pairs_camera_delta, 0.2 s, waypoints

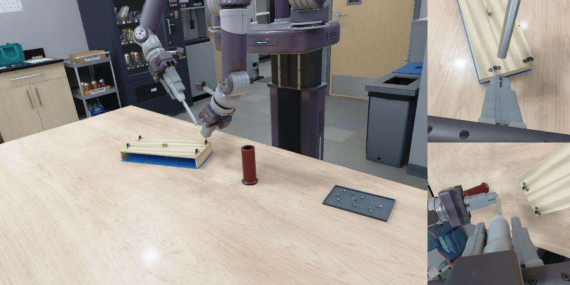R -119 -167 1056, 51 85 -16, -45 42 79, 35. L -23 -32 1019, -35 56 75, 74 -33 59, 2. Base. Camera 487, -10 -92 -39

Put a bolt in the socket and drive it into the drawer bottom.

R: position x=+0 y=-1 z=+0 grip=-35 | L: position x=-6 y=-2 z=+5 rotation rx=+0.3 ry=-0.4 rz=+0.0 grip=-1 | base forward=+0 left=+0 turn_left=+0.0
